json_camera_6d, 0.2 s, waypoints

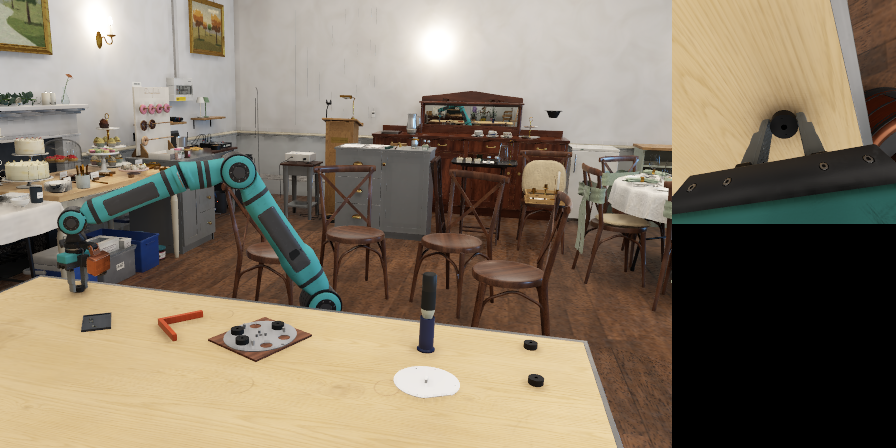R -850 206 1914, -2 98 22, 46 -19 87, 35. Base. Camera 671, 2 -97 -23
{"arm": {"position": [-0.850, 0.206, 1.914], "rotation": [-0.886, -0.116, 0.449, 0.464, -0.186, 0.866], "gripper": 0.035}, "base": [0.000, 0.000, 0.000]}

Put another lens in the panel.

{"arm": {"position": [-0.837, 0.179, 1.902], "rotation": [-0.890, -0.114, 0.442, 0.456, -0.189, 0.870], "gripper": 0.031}, "base": [0.000, 0.000, 0.000]}
